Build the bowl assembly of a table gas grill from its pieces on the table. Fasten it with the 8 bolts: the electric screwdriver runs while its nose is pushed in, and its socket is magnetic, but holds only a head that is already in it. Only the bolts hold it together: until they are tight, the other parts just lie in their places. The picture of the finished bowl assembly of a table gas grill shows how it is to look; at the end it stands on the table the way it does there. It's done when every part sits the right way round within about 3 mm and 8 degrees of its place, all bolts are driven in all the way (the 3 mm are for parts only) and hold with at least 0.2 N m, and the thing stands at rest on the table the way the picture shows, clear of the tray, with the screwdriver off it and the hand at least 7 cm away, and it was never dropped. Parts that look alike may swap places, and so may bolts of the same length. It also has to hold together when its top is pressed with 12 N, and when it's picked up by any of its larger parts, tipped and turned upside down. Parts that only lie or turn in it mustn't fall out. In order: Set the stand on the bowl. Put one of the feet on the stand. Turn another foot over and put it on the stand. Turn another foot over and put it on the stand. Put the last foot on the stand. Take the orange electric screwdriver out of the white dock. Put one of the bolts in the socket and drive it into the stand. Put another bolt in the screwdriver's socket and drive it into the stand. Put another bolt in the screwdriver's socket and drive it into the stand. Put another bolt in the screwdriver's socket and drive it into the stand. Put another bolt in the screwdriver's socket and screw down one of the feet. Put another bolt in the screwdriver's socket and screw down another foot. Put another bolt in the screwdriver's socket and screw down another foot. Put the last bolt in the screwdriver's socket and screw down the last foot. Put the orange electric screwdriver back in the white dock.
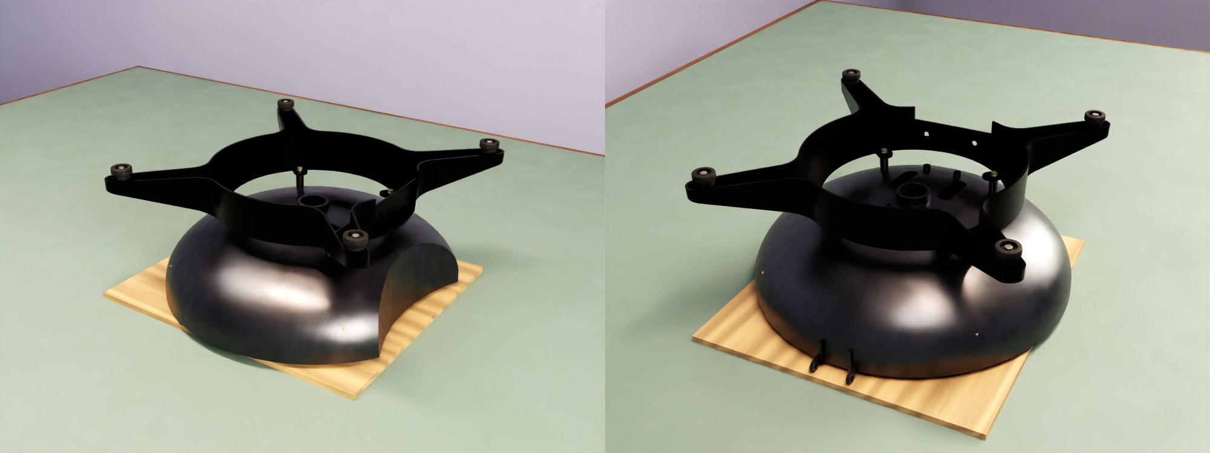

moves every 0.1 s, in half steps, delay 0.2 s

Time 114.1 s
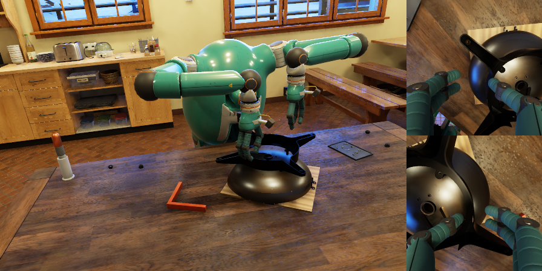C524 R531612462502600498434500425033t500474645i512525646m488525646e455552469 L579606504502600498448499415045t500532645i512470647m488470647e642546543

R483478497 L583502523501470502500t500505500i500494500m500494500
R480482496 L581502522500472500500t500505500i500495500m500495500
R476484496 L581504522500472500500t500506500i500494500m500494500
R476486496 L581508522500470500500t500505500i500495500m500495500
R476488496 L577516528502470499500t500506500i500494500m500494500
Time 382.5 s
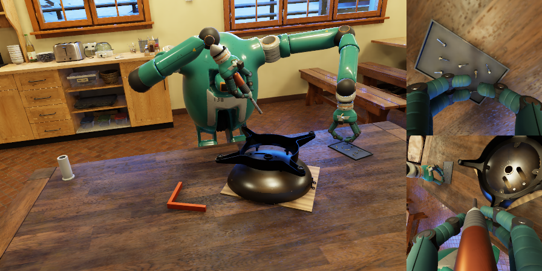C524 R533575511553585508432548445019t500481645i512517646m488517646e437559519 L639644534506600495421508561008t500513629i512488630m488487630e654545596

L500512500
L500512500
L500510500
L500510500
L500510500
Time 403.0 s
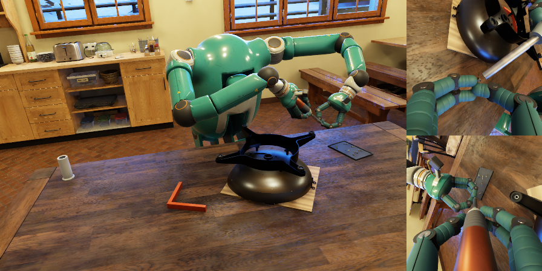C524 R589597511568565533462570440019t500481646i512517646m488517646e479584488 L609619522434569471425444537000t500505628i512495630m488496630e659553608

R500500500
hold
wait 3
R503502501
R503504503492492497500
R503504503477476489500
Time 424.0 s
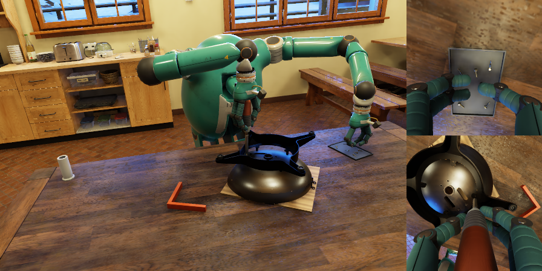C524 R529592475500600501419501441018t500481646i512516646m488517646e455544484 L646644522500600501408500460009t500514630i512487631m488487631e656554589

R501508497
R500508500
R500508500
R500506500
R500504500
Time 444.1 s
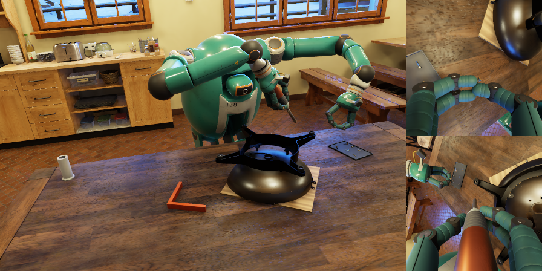C524 R566584499554580526447556437018t500481646i512516646m488517646e463558482 L622622523450583478414452516000t500506628i512495629m488496630e659556608

R561528536505496478500 L465484501481514515500
R555534529504498485500 L468496497485510511500
R543536522501500493500 L471506494491506509500
R529530515 L477510493e500506491
R517522508e514506502 L485510496
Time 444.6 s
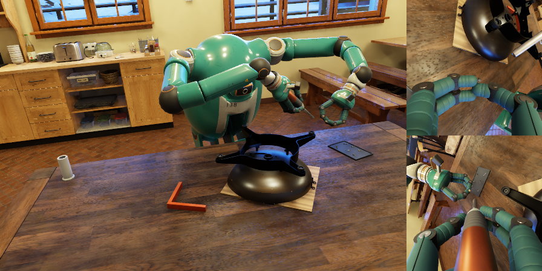C524 R582591508567566533462569438018t500481646i512516646m488517646e470570483 L613617523436571472424445535000t500506628i512495629m488496630e660558612

R508512503 L492506497
hold
L501504502500500500500
R500498500
hold
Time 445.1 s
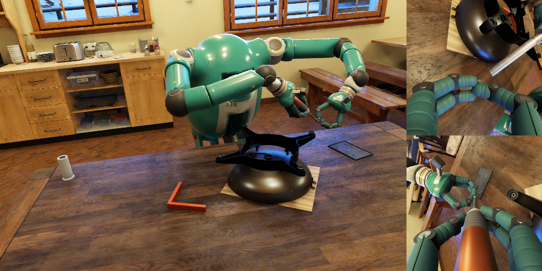C524 R586596511568565533463569438018t500481646i512516646m488517646e474573484 L609619521434569471426444537000t500506628i512495629m488496630e659559610

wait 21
R500500500
R507502501
R512506503
R512506503
R510504502
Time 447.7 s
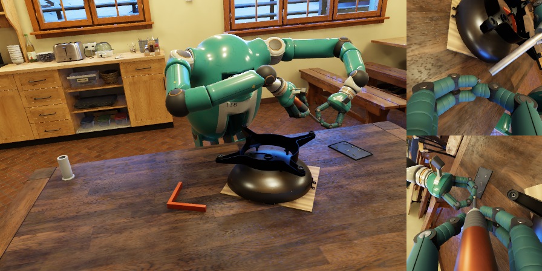C524 R587596511568565533463569438018t500481646i512516646m488517646e474573484 L609619522434569471426445537000t500506628i512495629m488496630e659559610

R508502503 L500498500
R505502502
R502500499
hold
hold
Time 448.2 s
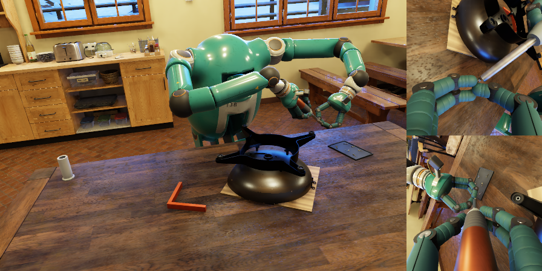C524 R590597511568566533463569438018t500481646i512516646m488517646e477574484 L609619522434569471426445537000t500506628i512495629m488496630e659559610

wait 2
R500500500
R503502501
R503504503492494497500
R503504501477480489500
R501504502459462479500
R501502502443444471500
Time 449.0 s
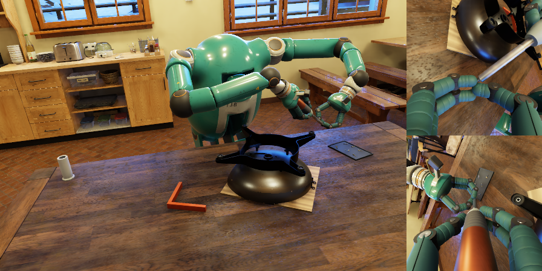C524 R590598511568566532464568436018t500481646i512516646m488517646e477574484 L609619522434569471426445537000t500506628i512495629m488496630e659559610

R499500503430432468500
R499500503427428465500
R500502500429430466500e499496498 Lt500498500
R500502500429432466500
R500500500429432466500
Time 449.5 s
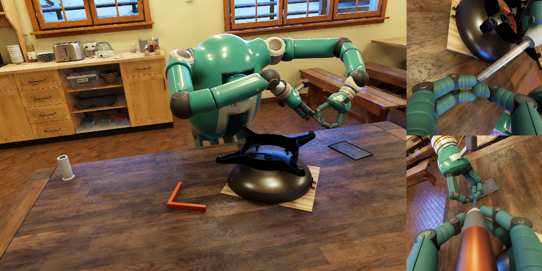C524 R590599512569565533521526406018t500481646i512516646m488517646e477575485 L609619522434569471426444537000t500505628i512495630m488496630e659559610

R501502502433436469500 L500500500i500502499
R500500500447448476500
R499498498474474488500 Lm500502499
R497494497492492497500
R494492496
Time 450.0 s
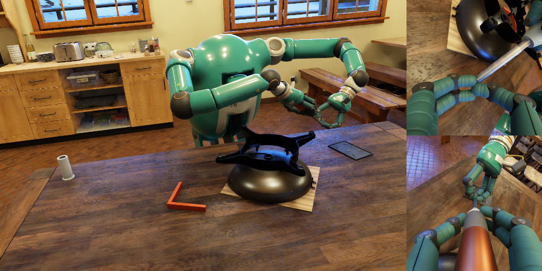C524 R590599512568565533567462437018t500481646i512516646m488517646e478575485 L609619522434569471426445537000t500505629i512495630m488495630e660559610

R494490496500500500500
L500502500
Rm500483494 L500500500t500498499
hold
hold
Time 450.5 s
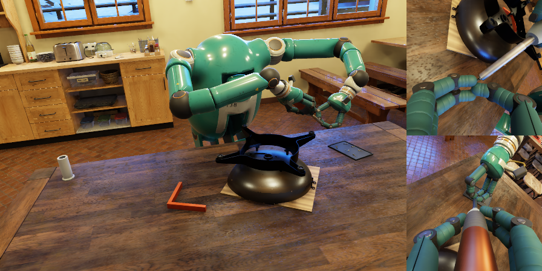C524 R589598511568565533569459440018t500481646i512516646m488517646e477575485 L609619521434569471426445538000t500505629i512495630m488496630e659559610

Rt500519492
Ri500487495m500484494
hold
hold
Rt500518492
Ri500488495
hold
Rt500519492
hold
Ri500487495
hold
hold
Ri500488495
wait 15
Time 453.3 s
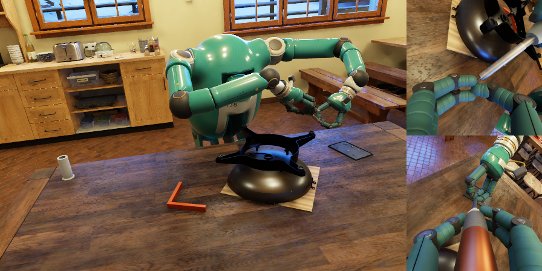C524 R589598511568565534569459440018t500481646i512516646m488517647e477575485 L609619521434569471426445537000t500505629i512495630m488496630e660559610

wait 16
L500502500i500502500
Lt500499500i500501500m500501500
Lt500501500i500499500m500499500
Lt500502500i500498500m500498500
Lt500503500i500496500m500497500
Lt500504500i500495500m500496500
Lt500506500i500494500m500494500
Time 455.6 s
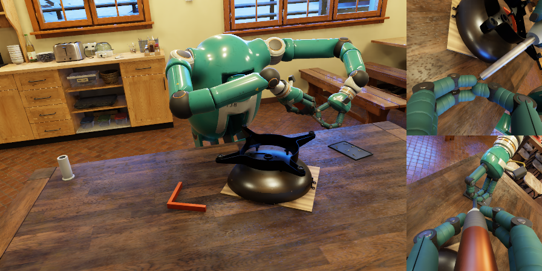C524 R589598511568565533569459440018t500481646i512516646m488517647e477575485 L609619521434569471426445537000t500506629i512495630m488495630e660559610

Lt500505500
hold
Lt500502501
Lt500502501i500499501m500498501
R497498499 Lt500503500i500498500m500497500
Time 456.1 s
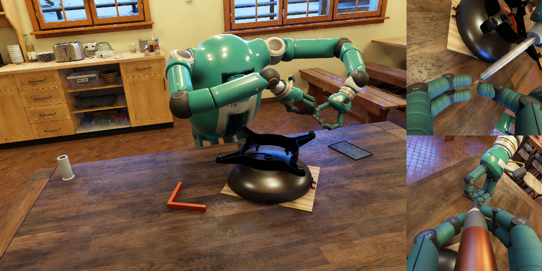C524 R589598511568565534569459440018t500481646i512516646m488517647e477575485 L609619521434569471426445537008t500513629i512488630m488488630e660559610

R496496500
R490488498 L506496504i500498500m500499500
R481476493 L517490508
R470464483505506506500 L529484511506496499500
R463456473512516516500 L537482514514488498500
R465456463517526527500 L534486513526478495500
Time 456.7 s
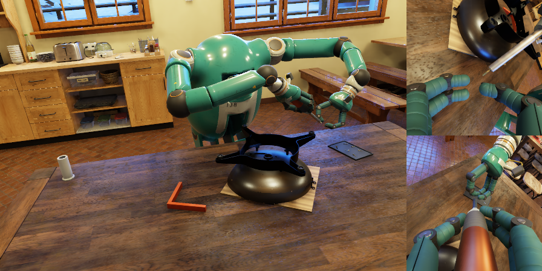C524 R586594510568565533569460440018t500481646i512516646m488517647e475574484 L612618523434569471426444537013t500515629i512486630m488486630e660559611

R471462461522536534500 L526494508534468493500
R474470459523540536500e501442493 L519498502538462491500
R476476458523542536500 L516500501540458491500t500499500i500501500
R476478458520542535500 L516502501537456490500
R477480460518544534500 L516504501534456489500
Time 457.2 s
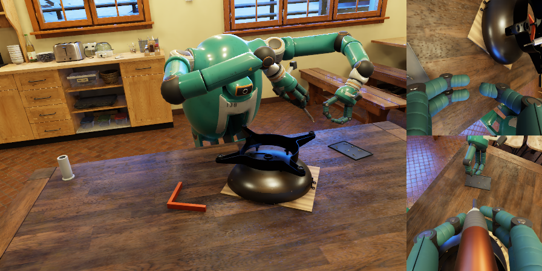C524 R578585499557577528554490416018t500481646i512516646m488517647e472561482 L620616525445580476417444500013t500515629i512486630m488486630e659552612

R477484460516546535500 L512506503534454489500
R480486461515548533500 L510506502534452487500m500501500
R478486462514548531500 L511506499531452486500
R477486464512548530500 L512506497528450485500
R477486464509550529500 L513510499526450484500
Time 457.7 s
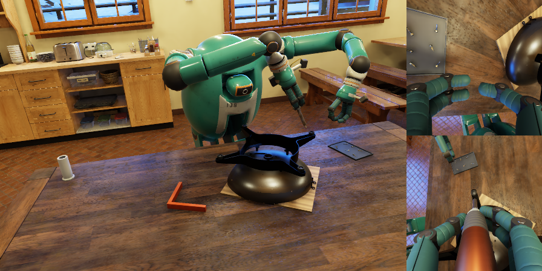C524 R571581488541589521513517402018t500481646i512516646m488517647e475549482 L624618526464592485423461449011t500515629i512487630m488486630e659550607

R479488464506552528500e514460507 L513510499523450483500i500501500
R478492462504552529500 L513514500520450482500t500499500m500501500
R478490462504552527500 L513516499518450483500e496496471
R480492461501552526500 L515524500516450482500
R481492463498552525500 L518526501513454481500
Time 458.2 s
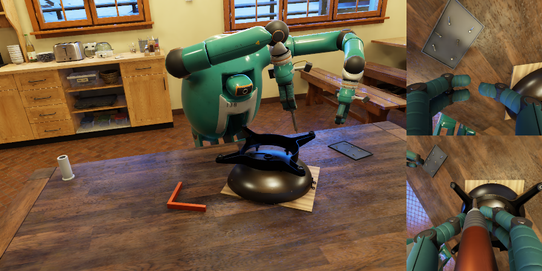C524 R565578478524596512462521410018t500481646i512516646m488517647e478540483 L628621525484598493452486413010t500514629i512487630m488487630e658549601

R481496463497554523500 L521536503510462484500
R481502463495554522500 L526546504506470489500
R480520465496548520500 L528556504504480494500
R481540469494538516500 L528560503
R483554477495524509500e497514497 L524556504
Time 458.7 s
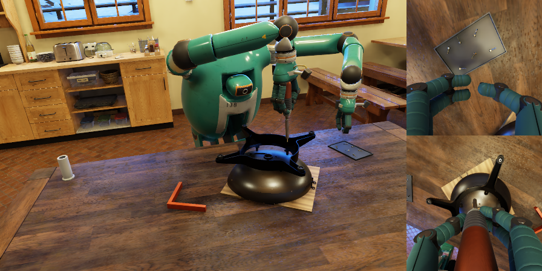C524 R559578467506600503420506440018t500481646i512516646m488517647e484534485 L634631526499600500485500401009t500514629i512487630m488488630e658552595

R487556486497510503500 L519546502
R489544494 L512532503
R492532497 L508524503
R497512499 L504510500499500498500
hold
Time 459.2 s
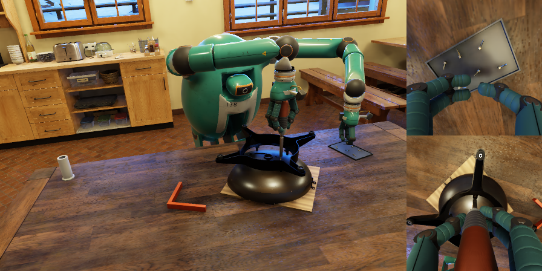C524 R555592463500600500412500453018t500481646i512516646m488517647e484539485 L639643527499600501487501401009t500514629i512487630m488488630e657557594

R498500501
hold
R500498500
hold
hold
hold
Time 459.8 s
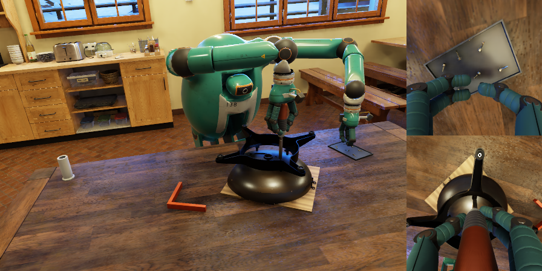C524 R555593463500600500412500453018t500481646i512516646m488517647e483540484 L639644527500600501487501401009t500514629i512487630m488488630e657558594

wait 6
R500502500
R501504497
R500506496
R501506497
R501508497
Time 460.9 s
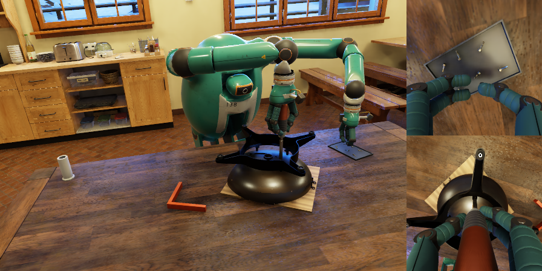C524 R555593462500600500412500453018t500481646i512516646m488517647e483540484 L640644527500600501487501401009t500514629i512487630m488488630e657558594

R500508500
R500506500
R500504500
R500504500
R500504500
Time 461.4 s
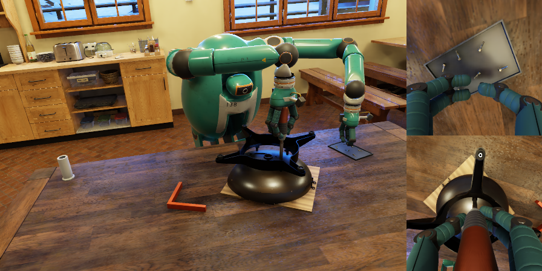C524 R555596462500600500412500453018t500481646i512516646m488517647e483541484 L640644527500600501487501401009t500514629i512487630m488488630e657558594

R500504500
R500504500
R500502500
R500502500
R500504500
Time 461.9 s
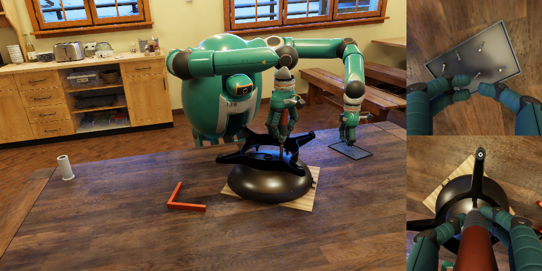C524 R555597462500600500412500453018t500481646i512516646m488517647e483542484 L640644527500600501487501401009t500514629i512487630m488488630e657558594

R500504500
R500498500
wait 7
R503500501
R504500500
R503500501
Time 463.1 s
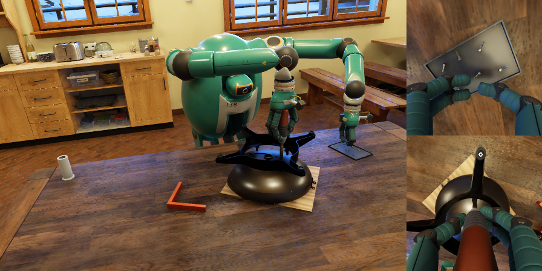C524 R555598462500600500412500453018t500481646i512516646m488517647e483543484 L640644527500600501487501401009t500514629i512487630m488488630e657558594

R501500502
R499500503
R498500501
R497500499
hold
